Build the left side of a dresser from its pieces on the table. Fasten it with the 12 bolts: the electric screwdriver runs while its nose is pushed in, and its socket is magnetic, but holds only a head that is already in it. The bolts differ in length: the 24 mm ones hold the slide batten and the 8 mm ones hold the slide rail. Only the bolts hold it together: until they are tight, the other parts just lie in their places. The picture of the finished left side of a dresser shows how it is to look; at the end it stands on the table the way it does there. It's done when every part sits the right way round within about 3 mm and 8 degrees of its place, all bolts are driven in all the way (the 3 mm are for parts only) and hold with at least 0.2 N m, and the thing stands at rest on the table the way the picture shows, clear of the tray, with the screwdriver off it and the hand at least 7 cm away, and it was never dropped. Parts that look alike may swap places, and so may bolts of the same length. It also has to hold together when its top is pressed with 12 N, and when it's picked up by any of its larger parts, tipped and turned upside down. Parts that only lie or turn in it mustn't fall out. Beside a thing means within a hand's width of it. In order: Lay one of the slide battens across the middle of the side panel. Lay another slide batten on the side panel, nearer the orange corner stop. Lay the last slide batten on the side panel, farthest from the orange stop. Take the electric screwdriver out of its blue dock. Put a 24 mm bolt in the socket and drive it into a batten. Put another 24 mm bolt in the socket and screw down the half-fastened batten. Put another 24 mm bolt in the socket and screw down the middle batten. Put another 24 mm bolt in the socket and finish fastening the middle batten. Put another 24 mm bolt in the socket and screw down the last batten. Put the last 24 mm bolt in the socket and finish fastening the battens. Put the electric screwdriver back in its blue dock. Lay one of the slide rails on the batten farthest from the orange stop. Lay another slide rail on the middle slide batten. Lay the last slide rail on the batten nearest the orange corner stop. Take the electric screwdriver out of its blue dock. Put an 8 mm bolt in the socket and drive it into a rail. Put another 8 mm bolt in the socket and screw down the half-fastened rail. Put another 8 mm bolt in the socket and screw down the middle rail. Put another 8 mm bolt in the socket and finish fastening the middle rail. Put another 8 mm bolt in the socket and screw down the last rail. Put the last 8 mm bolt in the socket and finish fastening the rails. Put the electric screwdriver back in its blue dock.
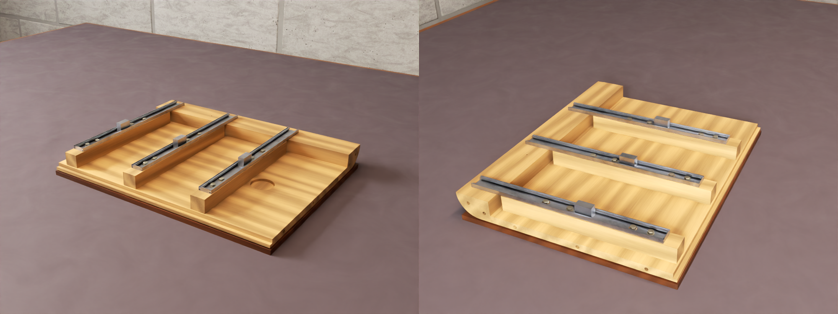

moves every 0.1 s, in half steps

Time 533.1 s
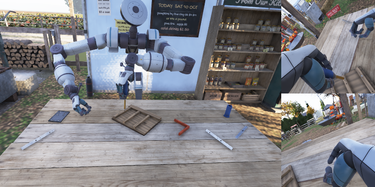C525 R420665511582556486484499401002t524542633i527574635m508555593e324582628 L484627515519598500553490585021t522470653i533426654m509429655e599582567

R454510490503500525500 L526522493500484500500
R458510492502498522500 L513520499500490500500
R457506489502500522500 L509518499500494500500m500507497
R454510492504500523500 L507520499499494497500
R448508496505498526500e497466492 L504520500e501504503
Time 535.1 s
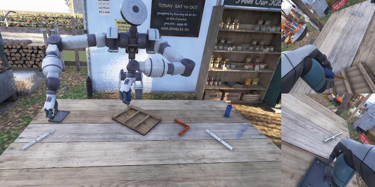C525 R353678511501600509492509401002t524542633i527574635m508555593e322564626 L490639514520598502541490590021t522470653i533426654m509429655e601587570

hold
hold
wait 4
Lt501473492
hold
hold
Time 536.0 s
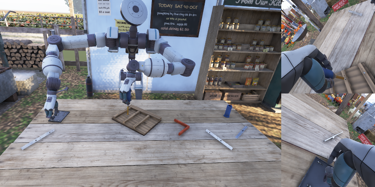C525 R353678511501600509492509401002t524542633i527574635m508555593e322564626 L490639514520598502542490590021t521470653i533426654m509429655e601587570

hold
hold
hold
hold
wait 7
L501498498
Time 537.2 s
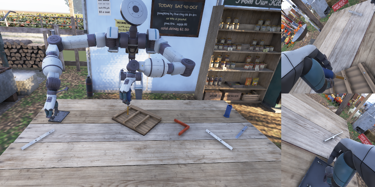C525 R353678511501600509492509401002t524542633i527574635m508555593e322564626 L490639514520598502542490590021t521470653i533426654m509429655e601587570

L501500496
L503502497
L503504499
L502504501
L499504502
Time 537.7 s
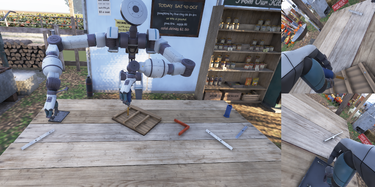C525 R353678511501600509492509401002t524542633i527574635m508555593e322564626 L490640514520598502541490590021t521470653i533426654m509429655e601588571

L497506501
L497506501
L499506502
L501504503
hold
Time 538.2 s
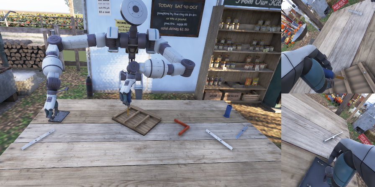C525 R353678511501600509492509401002t524542633i527574635m508555593e322564626 L490641514520598501541490590021t521470653i533426654m509429655e601589571

hold
Lt502473492
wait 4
L500498500
L500494500
L500492500
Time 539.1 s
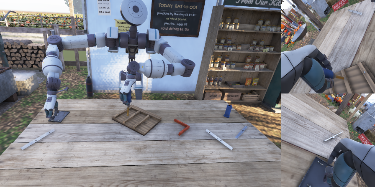C525 R353678511501600509492509401002t524542633i527574635m508555593e322564626 L490641514520598502541490590021t521470653i533426654m509429655e601589571

L500490500
hold
hold
L500500500
L500504500
